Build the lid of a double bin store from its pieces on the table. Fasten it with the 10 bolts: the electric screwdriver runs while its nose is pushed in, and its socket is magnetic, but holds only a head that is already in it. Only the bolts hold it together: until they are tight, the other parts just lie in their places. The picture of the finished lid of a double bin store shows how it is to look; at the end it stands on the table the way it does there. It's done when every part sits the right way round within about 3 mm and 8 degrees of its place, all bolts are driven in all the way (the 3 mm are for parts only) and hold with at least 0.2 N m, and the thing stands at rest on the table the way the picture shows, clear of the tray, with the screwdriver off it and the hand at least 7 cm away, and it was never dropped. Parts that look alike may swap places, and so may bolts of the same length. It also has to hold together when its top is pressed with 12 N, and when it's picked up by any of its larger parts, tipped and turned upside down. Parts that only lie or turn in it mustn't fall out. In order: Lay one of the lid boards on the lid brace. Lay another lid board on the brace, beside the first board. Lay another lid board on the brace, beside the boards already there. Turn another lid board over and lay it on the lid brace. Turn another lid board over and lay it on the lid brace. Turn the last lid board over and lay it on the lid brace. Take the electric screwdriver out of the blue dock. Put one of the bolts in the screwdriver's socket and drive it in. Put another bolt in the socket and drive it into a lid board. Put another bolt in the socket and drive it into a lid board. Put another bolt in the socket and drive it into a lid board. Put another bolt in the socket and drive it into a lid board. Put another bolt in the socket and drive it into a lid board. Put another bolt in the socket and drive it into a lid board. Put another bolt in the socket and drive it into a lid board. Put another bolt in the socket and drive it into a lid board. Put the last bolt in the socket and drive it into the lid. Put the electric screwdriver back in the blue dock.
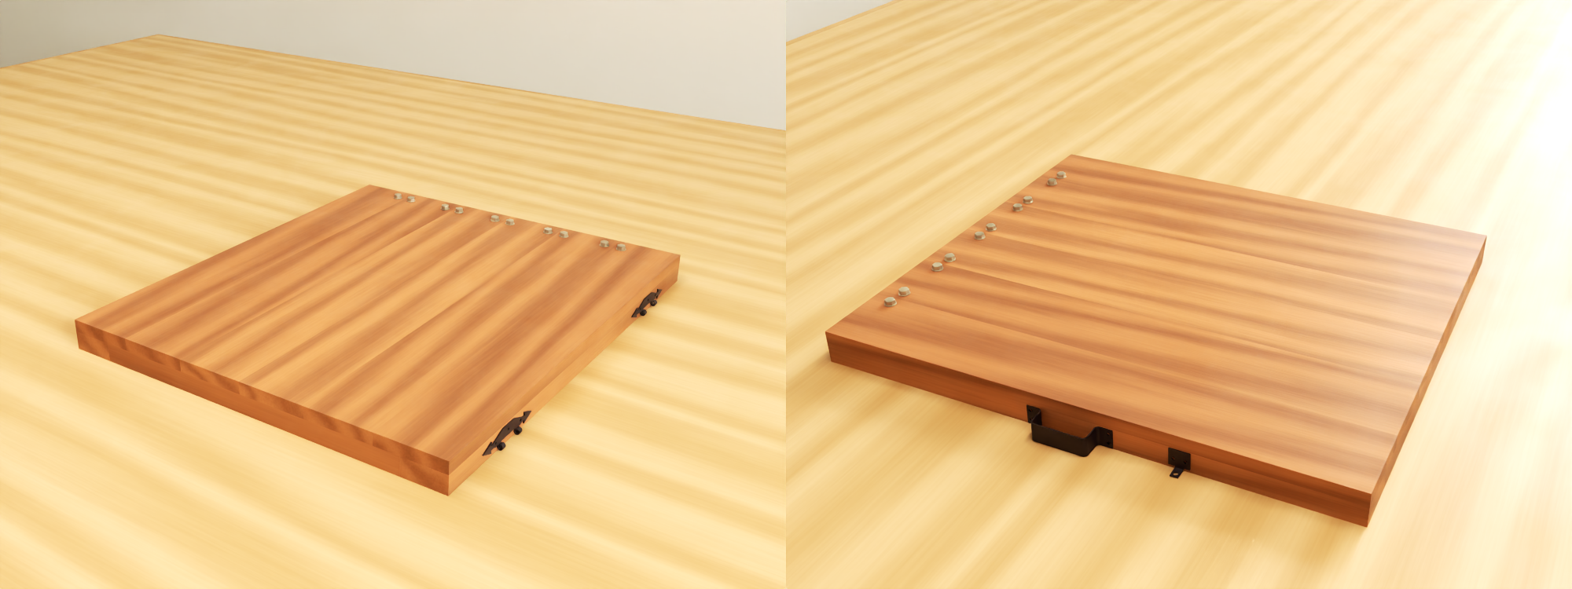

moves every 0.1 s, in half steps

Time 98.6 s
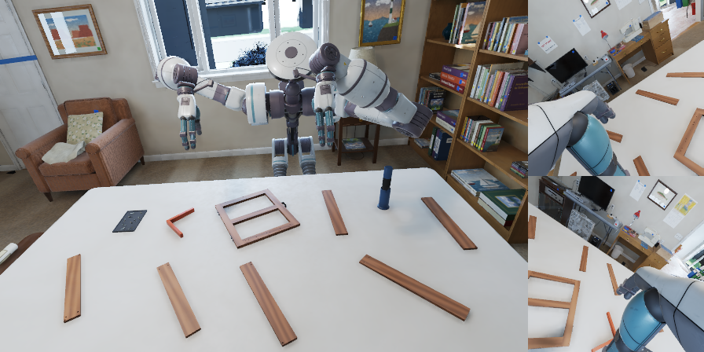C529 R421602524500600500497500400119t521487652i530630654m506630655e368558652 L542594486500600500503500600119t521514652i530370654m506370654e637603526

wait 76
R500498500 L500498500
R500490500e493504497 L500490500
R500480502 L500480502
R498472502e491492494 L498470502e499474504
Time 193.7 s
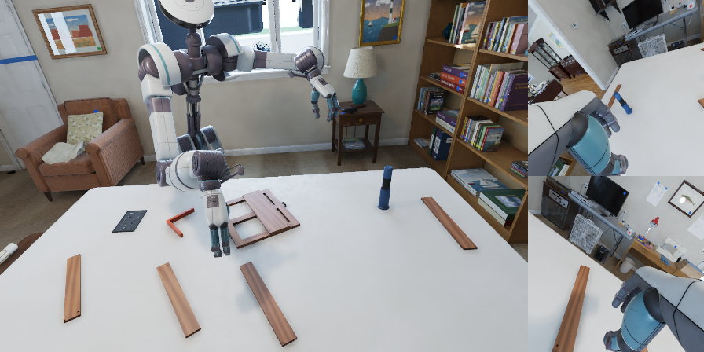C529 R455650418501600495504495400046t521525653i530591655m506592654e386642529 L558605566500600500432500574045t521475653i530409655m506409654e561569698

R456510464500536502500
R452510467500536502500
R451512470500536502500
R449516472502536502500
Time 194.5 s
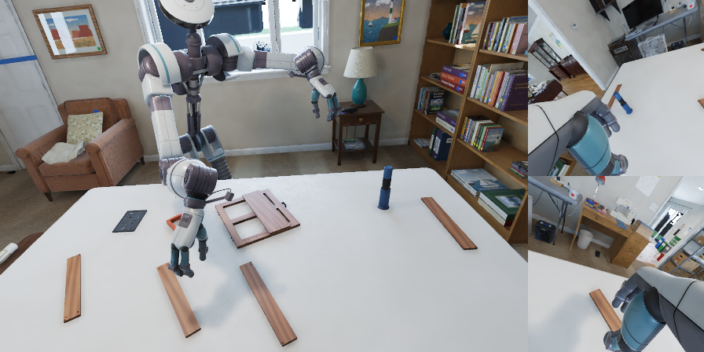C529 R433657406500600498451498413046t521525653i530591655m506592654e390639525 L558605566500600500432500574045t521475653i530409655m506409654e561569698

R449530492502536502500e499496494
R452536496502536500500
R454540497502536500500
R459540498500536502500
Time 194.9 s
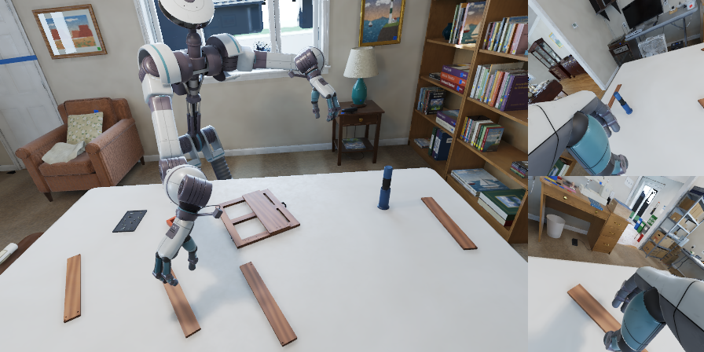C529 R423664405500600499429500429046t521525653i530591655m506592654e391639525 L558605566500600500432500574045t521475653i530409655m506409654e561569698

R465544499500532502500
R471548498502526500500
R477544499500520500500
R484538499500514500500
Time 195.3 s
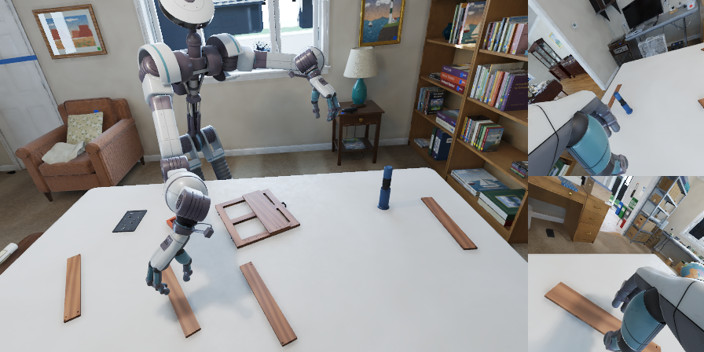C529 R416674404501600500416500445046t521525653i530591655m506592654e393638524 L558605566500600500432500574045t521475653i530409655m506409654e561569698

R490528500500508502500
R496516499
R498508500
hold
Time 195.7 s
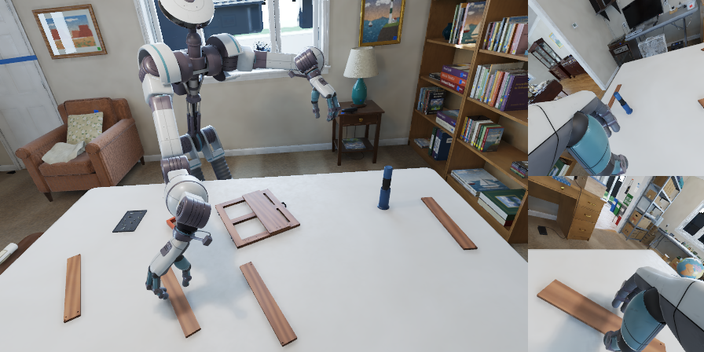C529 R414678404500600500414500449046t521525653i530591655m506592654e393638525 L558605566500600500432500574045t521475653i530409655m506409654e561569698

R500500500
hold
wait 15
R500502500
R498506500
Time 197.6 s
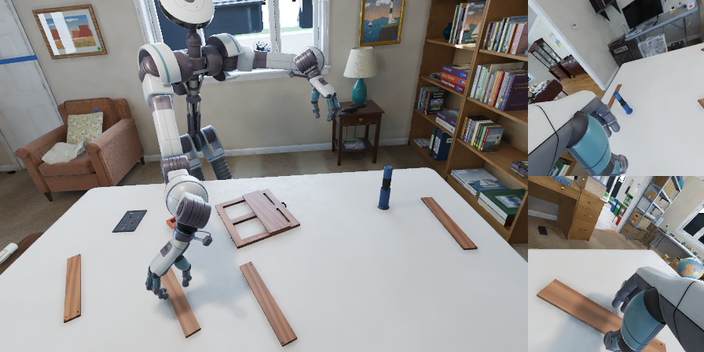C529 R414678404500600500414500448046t521525653i530591655m506592654e393638525 L558605566500600500432500574045t521475653i530409655m506409654e561569698

R496512501
R496516501500498500500
R498518500t500502500i500498500m500498500
R498516500t500501500i500499500m500499500
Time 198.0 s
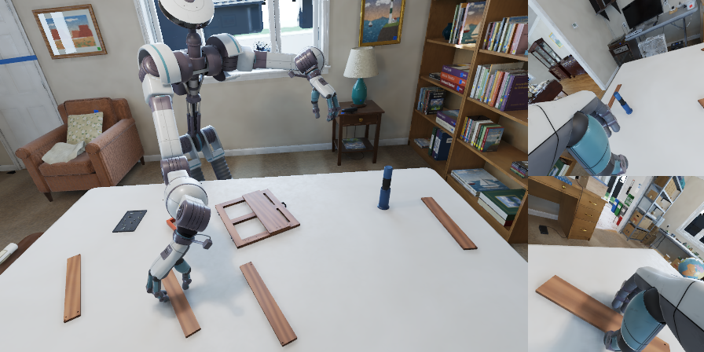C529 R414682405500600500415500448044t521526653i530590655m506591654e392639525 L558605566500600500432500574045t521475653i530409655m506409654e561569698

R500510500t501509499i500494499m500498500
R500506500t501520496i500488498m500494499
Rt502528493i500482496m500491498
Rt501518495i500488497
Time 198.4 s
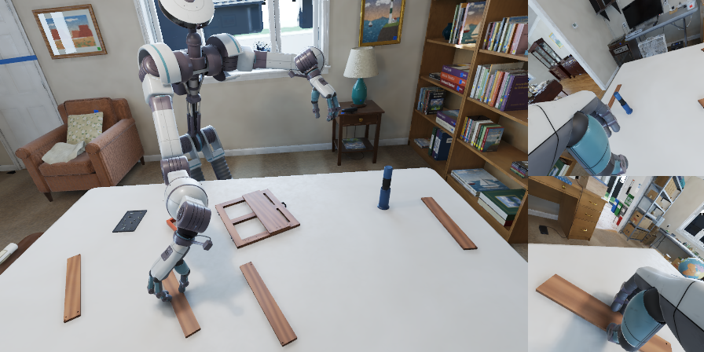C529 R414683405500600500415500448025t522538651i530582653m506586654e392639525 L558605566500600500432500574045t521475653i530409655m506409654e561569698

Rt501515496i500490498m500493499
Ri499489497
Rt501516495m500493498
Rt502518494i500489497
Ri500488497m500493498
Rt502519493i500487496
Rt502520493
Rt502521493i500486496m500492498
Rt502522492i500486495m500492497
Rt502523492i500485495
Rt502524491m500491497
Ri500484495
Rt503525491
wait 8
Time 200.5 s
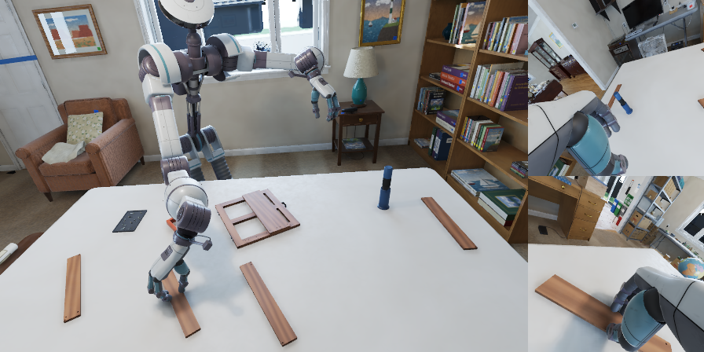C529 R414683404500600500415499448024t522538652i530581654m506585654e392639525 L558605566500600500432500574045t521475653i530409655m506409654e561569698

R500500502
R503494503
R506482507500494498500
R506472511500490498500
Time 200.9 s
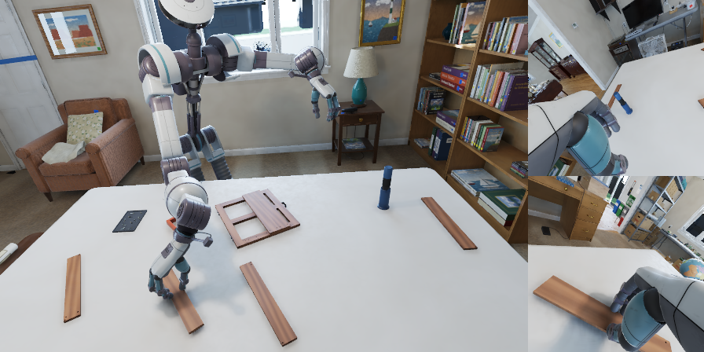C529 R415680405500600500416500446024t521538652i530580654m506585654e392640526 L558605566500600500432500574045t521475653i530409655m506409654e561569698

R508468519500484500500
R511466524500478502500
R516468527500472500500
R516472529502468500500
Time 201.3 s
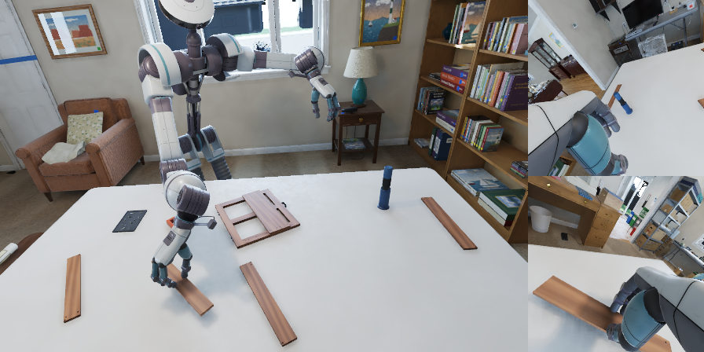C529 R417673411500600499427499431024t521538652i530580654m506586654e388644531 L558605566500600500432500574045t521475653i530409655m506409654e561569698

R517476531502466500500
R517478533500464500500e460522525
R520482537500464500500
R522482536500464500500
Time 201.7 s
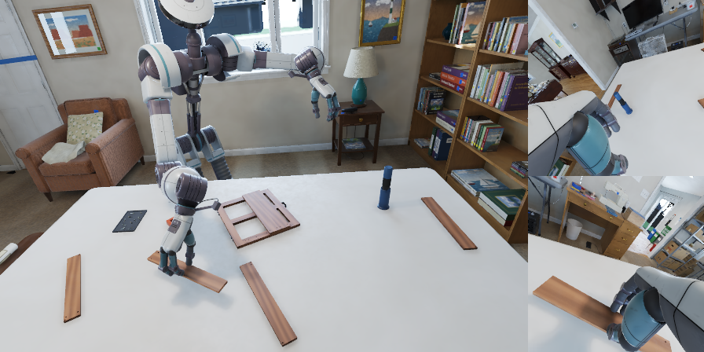C529 R421668418499600499448499414024t521538652i530580654m506586654e380649536 L558605566500600500432500574045t521475653i530409655m506409654e561569698

R522486538500464498500
R522488538502464498500
R522490538502464500500
R522490538500466500500
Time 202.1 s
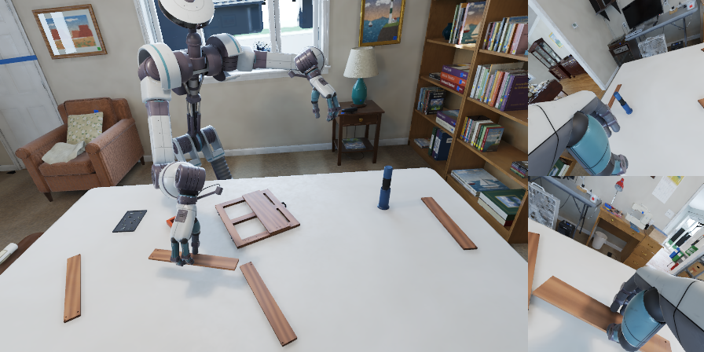C529 R427666427499600499473499404024t521538652i530580654m506586654e373652541 L558605566500600500432500574045t521475653i530409655m506409654e561569698

R520492539502466498500
R520492539502464498500
R522492538500464500500e459504511
R521496541500464500500
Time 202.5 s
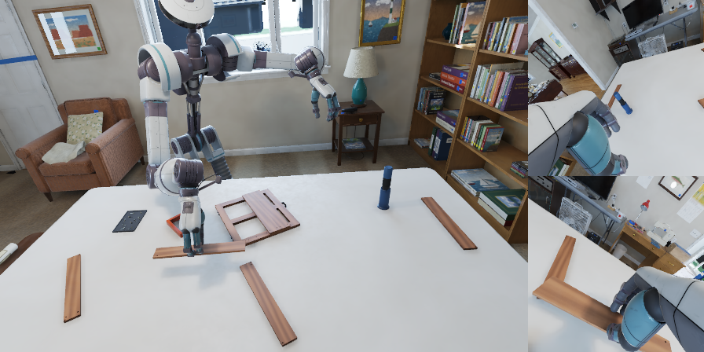C529 R431664436499600498500498400024t521538652i530580654m506586654e365654545 L558605566500600500432500574045t521475653i530409655m506409654e561569698

R520494539502464498500
R522496538502464498500
R522496538502464498500
R522498538502464498500
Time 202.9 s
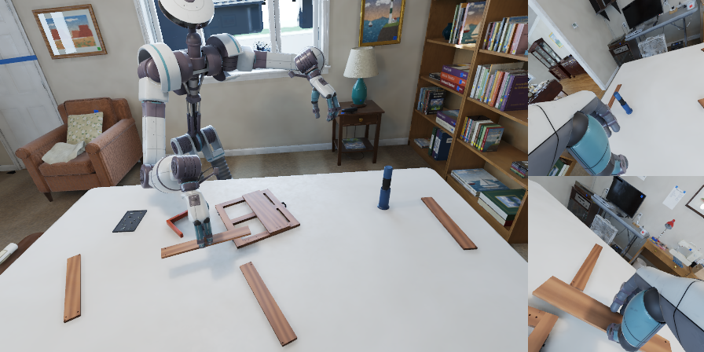C529 R436663444500600498527498404024t521538652i530580654m506586654e357655547 L558605566500600500432500574045t521475653i530409655m506409654e561569698

R522498538502464498500
R523498540502466500500
R522498538502466500500
R522498538502464498500
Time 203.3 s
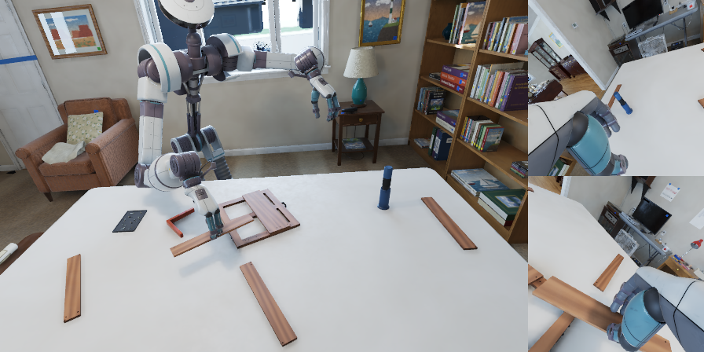C529 R441662453500600498552498414024t521538652i531580654m506586654e351654547 L558605566500600500432500574045t521475653i530409655m506409654e561569698

R522502538502464498500
R522500538502464500500
R523500540502464498500
R522502538502464498500
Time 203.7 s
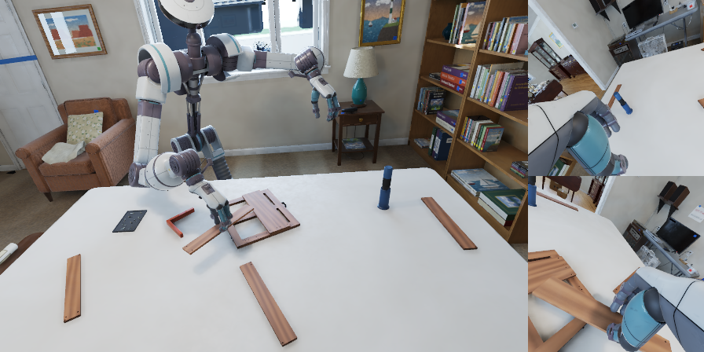C529 R446662462501600499573498432024t521538652i531580654m506586654e345652546 L558605566500600500432500574045t521475653i530409655m506409654e561569698

R522506538502464500500
R524504538502464500500
R522504538502464498500
R522504538502464498500
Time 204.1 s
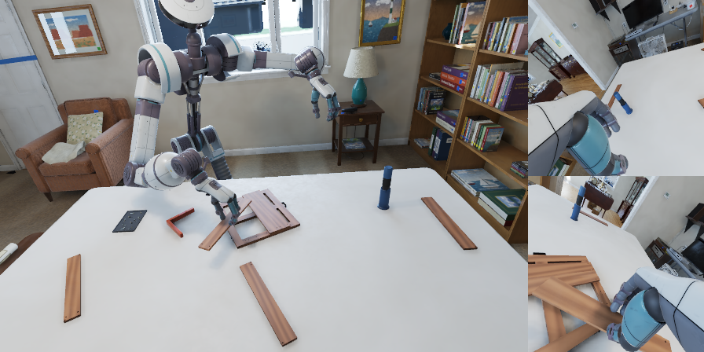C529 R451663471502600499589498454024t521538652i531580654m506586654e342650544 L558605566500600500432500574045t521475653i530409655m506409654e561569698

R522504538502466500500
R522504536502466500500
R522508536502464500500
R524510536502464500500
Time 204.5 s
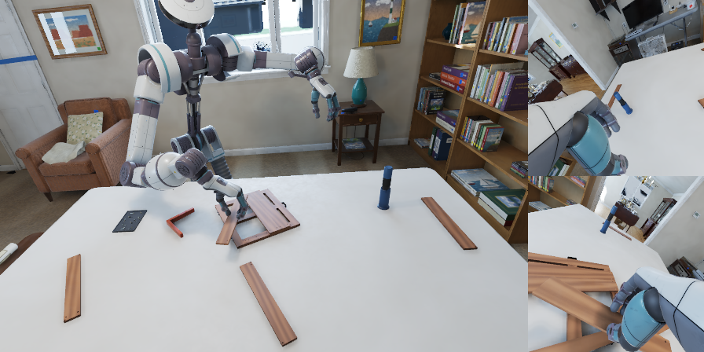C529 R456665479502600499598498480024t521538652i531580654m506586654e340648541 L558605566500600500432500574045t521475653i530409655m506409654e561569698

R524508536502464500500
R522508536502464498500e512496487
R522510536503464497500
R522514538504464499500
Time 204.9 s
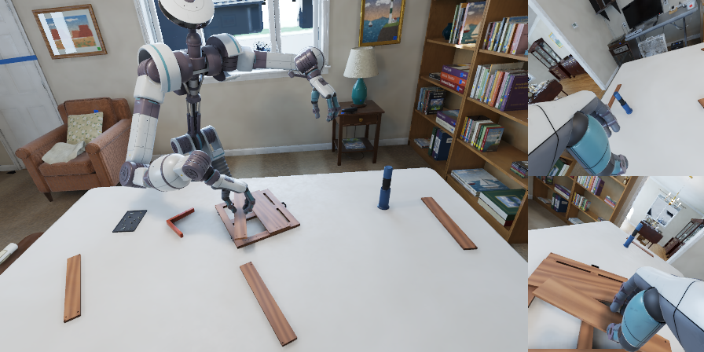C529 R461667488503600501600497507024t521538652i531580654m506586654e342647538 L558605566500600500432500574045t521475653i530409655m506409654e561569698

R522514534502466500500
R522518534500466500500
R521522532500470500500
R518524529502474500500
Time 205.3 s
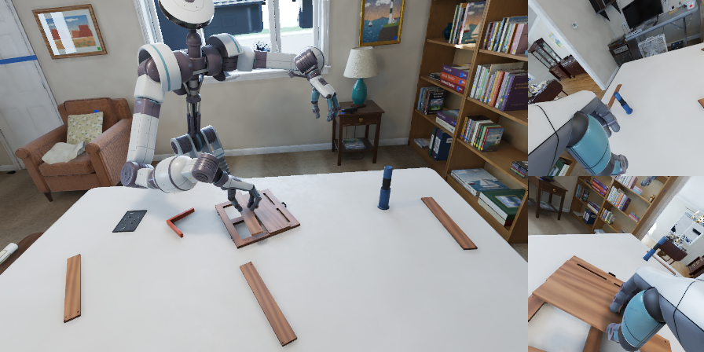C529 R466671495502600501595497531024t521538652i531580654m506586654e345645535 L558605566500600500432500574045t521475653i530409655m506409654e561569698

R514526526502480500500
R510524520502488500500
R509518512500494500500
R506512507
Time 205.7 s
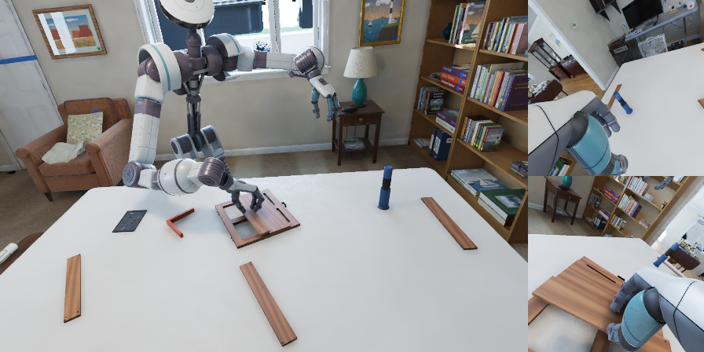C529 R468676499502600502592497539024t521538652i531580654m506586654e347646535 L558605566500600500432500574045t521475653i530409655m506409654e561569698

R501506504
hold
hold
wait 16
R500500500500504500500
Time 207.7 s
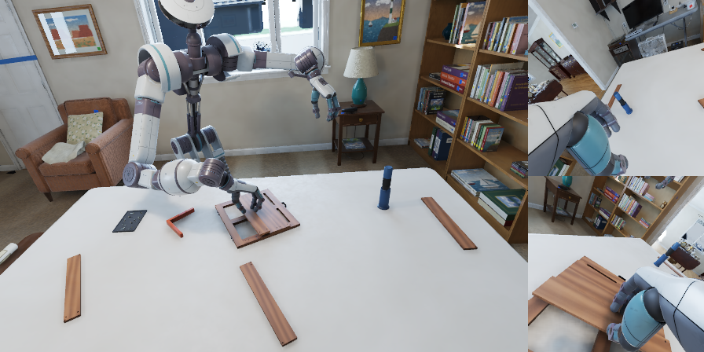C529 R468676500502600502592497539024t521538652i531580654m506586654e347646535 L558605566500600500432500574045t521475653i530409655m506409654e561569698

R500502500500506500500
hold
R500504502
R502506502
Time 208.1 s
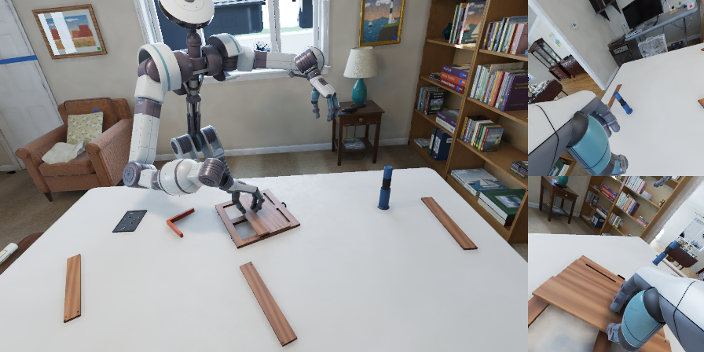C529 R468677500502600502593497536024t521538652i531580654m506586654e347647536 L558605566500600500432500574045t521475653i530409655m506409654e561569698

R500510500
R500508500
R500508500t503524491i499486495
Rt502513496i499493498m500495498
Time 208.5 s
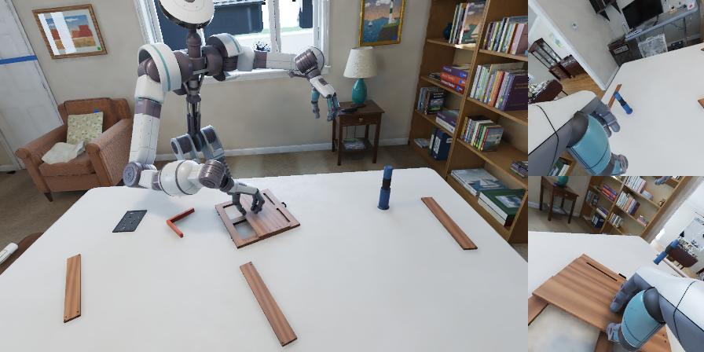C529 R468679500502600502593497536024t521538652i530580654m506586654e347647537 L558605566500600500432500574045t521475653i530409655m506409654e561569698

Rt501498500i499502500m500499500
Rt500491501i500507501m500502500
R500500500t500489501i500508501
Ri500505501
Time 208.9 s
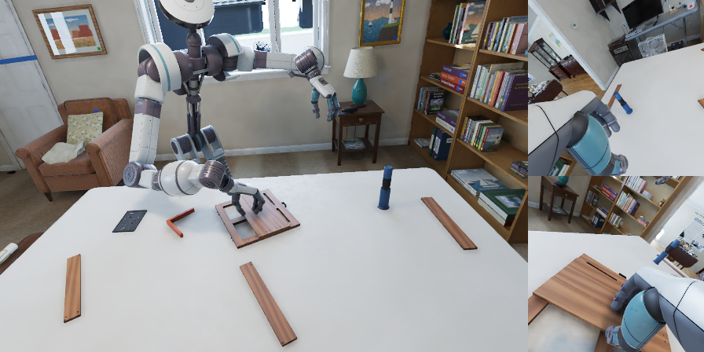C529 R468679500502600502593497536034t521531653i530586654m506587654e347647537 L558605566500600500432500574045t521475653i530409655m506409654e561569698

Rt500497501
Ri500501500
Rt500498500i500504500m500503500
Rt500497500i500506500m500504500
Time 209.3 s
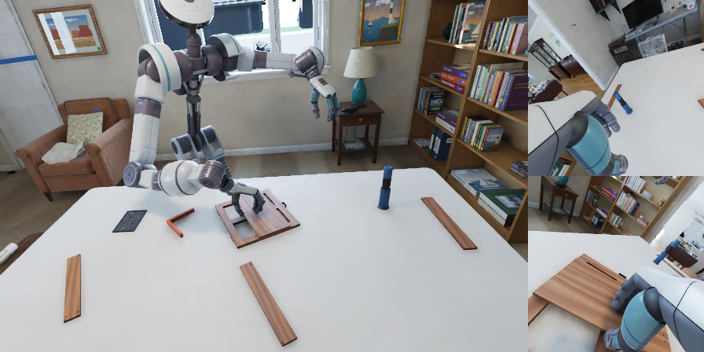C529 R468679500502600502593497536041t521527653i530589654m506589654e347647537 L558605566500600500432500574045t521475653i530409655m506409654e561569698

Ri500506500
Ri500505500
R500500500501498496500
R497500497505492485500i500501500
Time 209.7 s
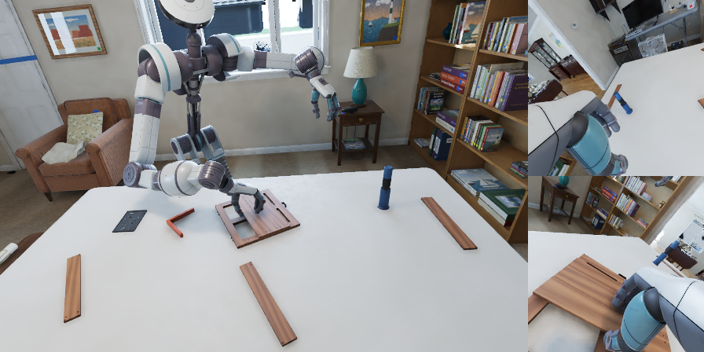C529 R468679500505600503593494538047t521525653i530594654m506591654e347647537 L558605566500600500432500574045t521475653i530409655m506409654e561569698

R497500497506490478500i500498500
R502500498i500497500
R504502501501498496500
R507500503
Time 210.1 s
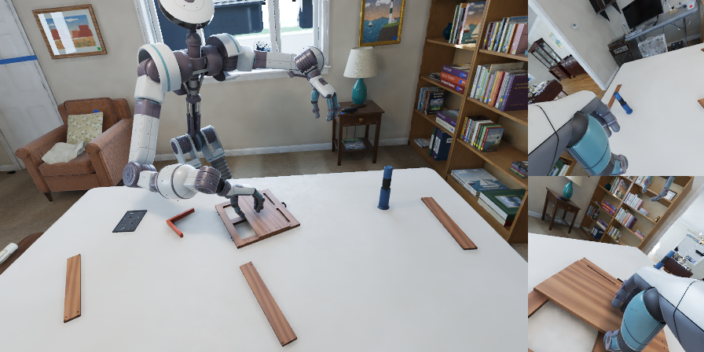C529 R468679499514599505590486541046t521525653i530592654m506591654e345648539 L558605566500600500432500574045t521475653i530409655m506409654e561569698

R507500503
R507500503
R504500501
hold
hold
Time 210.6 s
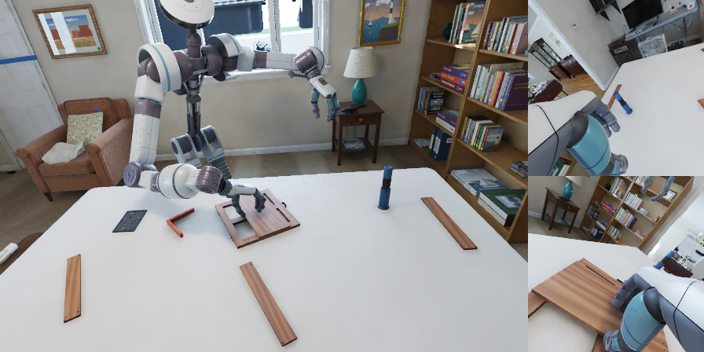C529 R470679500513599505590486541047t521524653i530591654m506591654e346648539 L558605566500600500432500574045t521475653i530409655m506409654e561569698

R498498500
R496492499
R496484499e500500502
R498482498
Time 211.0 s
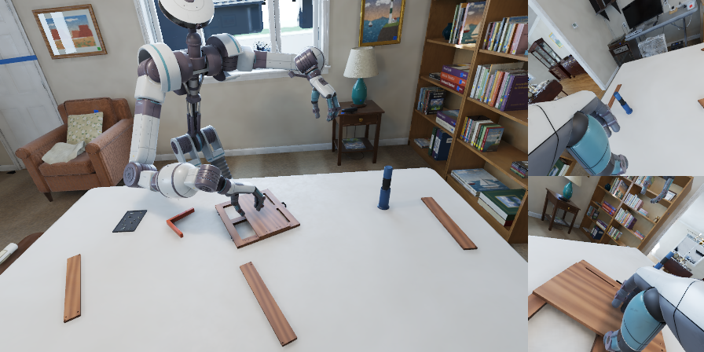C529 R469676500514599505590486541046t521524653i530591654m506591654e346648539 L558605566500600500432500574045t521475653i530409655m506409654e561569698

R500490500
hold
hold
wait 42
R500498500
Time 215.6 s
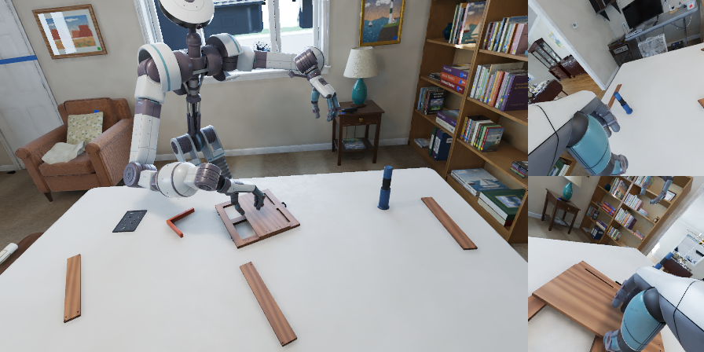C529 R469676500513599505590486541046t521524653i530591654m506591654e346648538 L558605566500600500432500574045t521475653i530409655m506409654e561569698

R500494498
R496486493
R488476484
R481466476
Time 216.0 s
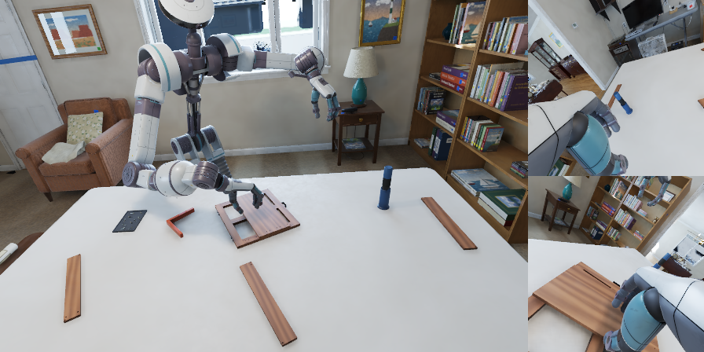C529 R467672497514599505590486541046t521524653i530591654m506591654e346647537 L558605566500600500432500574045t521475653i530409655m506409654e561569698

R473458461500500502500
R464454446
R454454436500500502500
R447460432498498502500
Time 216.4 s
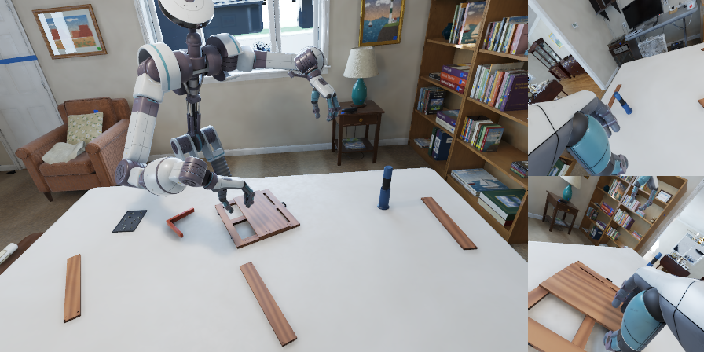C529 R459662485512599505590487541046t521525653i530591654m506591654e342641530 L558605566500600500432500574045t521475653i530409655m506409654e561569698

R441464425498498502500e483470467
R439470423
R439476423501500504500
R439476423499500504500
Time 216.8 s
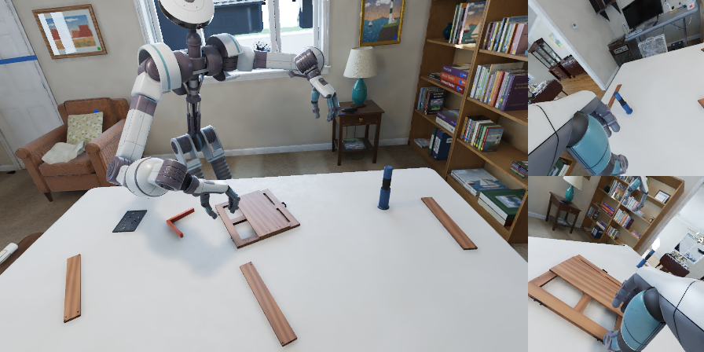C529 R445656469511599504590488542046t521525653i530591654m506591654e338634523 L558605566500600500432500574045t521475653i530409655m506409654e561569698

R435480426
R432484429498498502500
R432484429498498502500
R430486429
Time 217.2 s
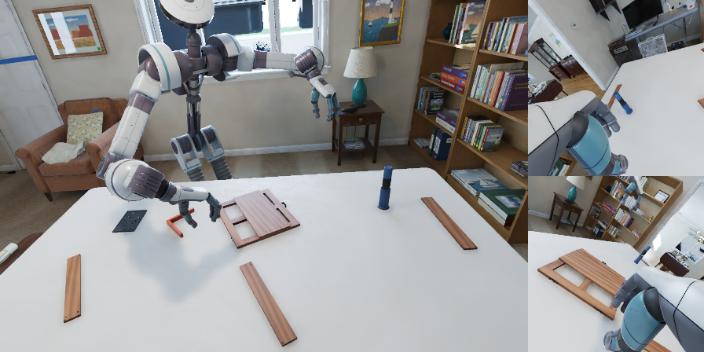C529 R431652453510599504590489543046t521525653i530591654m506591654e333627517 L558605566500600500432500574045t521475653i530409655m506409654e561569698

R426490432499500504500
R423492435
R421494437499500504500
R418496442499498504500
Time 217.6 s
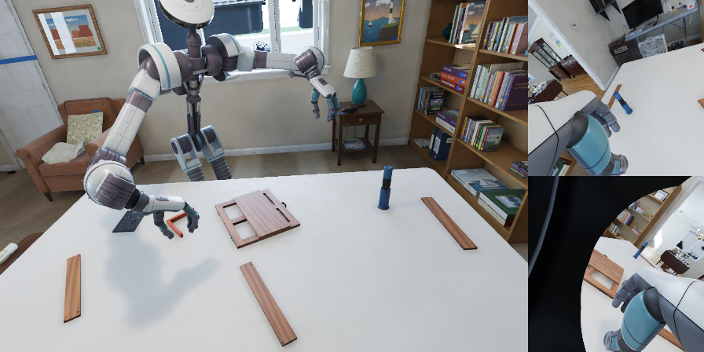C529 R414651438508600504590491543046t521525653i530591654m506591654e329619512 L558605566500600500432500574045t521475653i530409655m506409654e561569698

R415496444
R414498451497500503500
R411502455497500503500
R408504460499498504500
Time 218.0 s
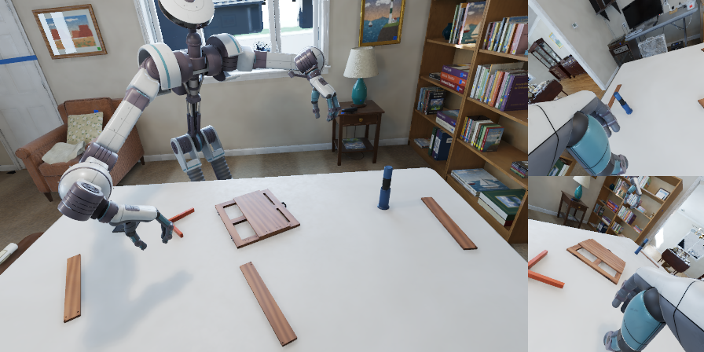C529 R394651428507600502589493544046t521525653i530591654m506591654e324613510 L558605566500600500432500574045t521475653i530409655m506409654e561569698

R405504465
R406506469499500504500
R403510476
R402512482499498504500
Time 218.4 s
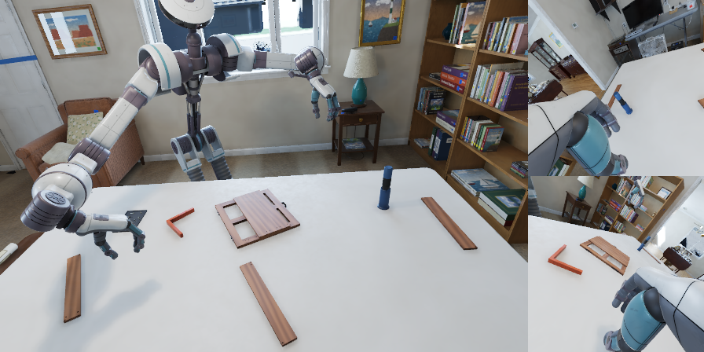C529 R373652421505600502589495545046t521525653i530591654m506591654e318607509 L558605566500600500432500574045t521475653i530409655m506409654e561569698

R401514488
R400516492499500504500
R403520496497500505500
R404524500
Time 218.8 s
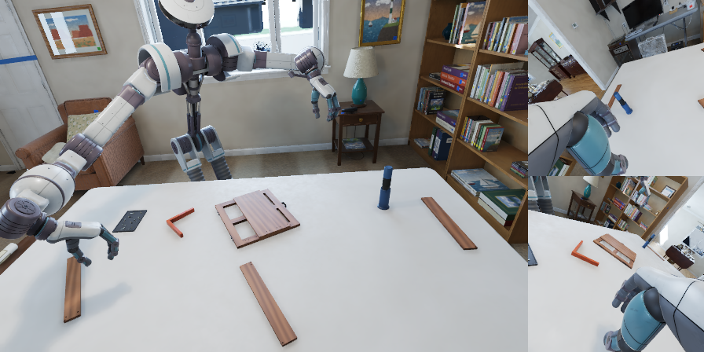C529 R352656420503600501589497545046t521525653i530591654m506591654e311603511 L558605566500600500432500574045t521475653i530409655m506409654e561569698

R405530504499498504500
R408536507
R414542510
R421548513499500504500
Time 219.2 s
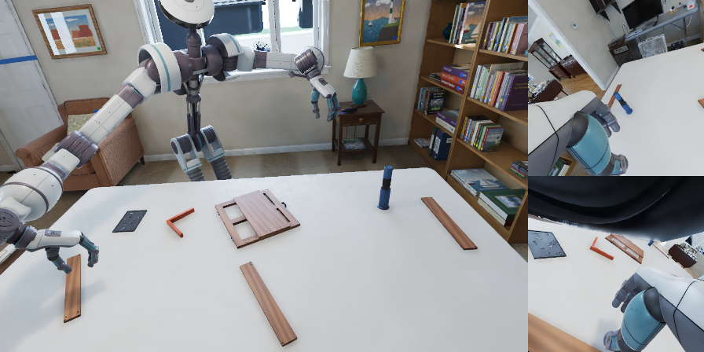C529 R332665421502600500589498546046t521525653i530591654m506591654e305601513 L558605566500600500432500574045t521475653i530409655m506409654e561569698

R431552513499498504500
R443552510
R458548507
R474538503
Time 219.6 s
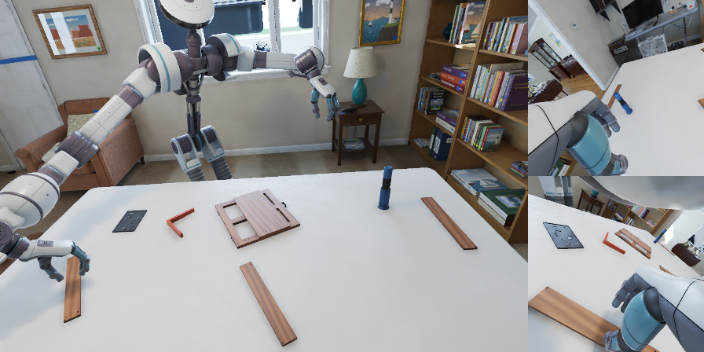C529 R320675423501600500588499547046t521525653i530591654m506591654e305601514 L558605566500600500432500574045t521475653i530409655m506409654e561569698

R486526503
R495516503
hold
R500502500
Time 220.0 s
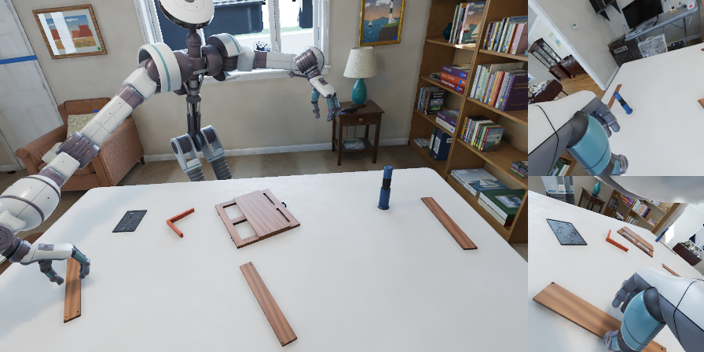C529 R319678424501600500588499547046t521525653i530591654m506591654e306602514 L558605566500600500432500574045t521475653i530409655m506409654e561569698

hold
hold
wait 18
R497506497
R497512495
